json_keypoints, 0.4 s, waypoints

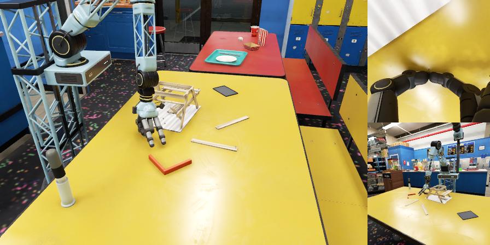R 473 -206 5, -7 -15 -99, 68 -73 6, 0, tips 0 -13 158, 30 124 157, 0 10 161, -30 125 157. Base. Camera 825 -1326 729, -12 86 -49, 99 14 -1
{"arm": {"points": [481.9, -188.4, 123.2, 466.2, -199.0, 4.3, 479.7, -213.7, 5.5], "thumb": [0.0, -12.5, 158.1], "index": [30.3, 124.4, 157.0], "middle": [0.0, 10.1, 160.9], "ring": [-30.3, 124.7, 157.0]}, "base": [0.0, 0.0, 0.000]}

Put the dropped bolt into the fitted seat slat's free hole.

{"arm": {"points": [482.2, -188.4, 134.3, 466.5, -199.2, 15.4, 480.0, -213.9, 16.6], "thumb": [0.0, -12.3, 157.1], "index": [30.3, 120.4, 160.0], "middle": [0.0, 9.1, 159.6], "ring": [-30.3, 122.6, 159.0]}, "base": [0.0, 0.1, 0.000]}
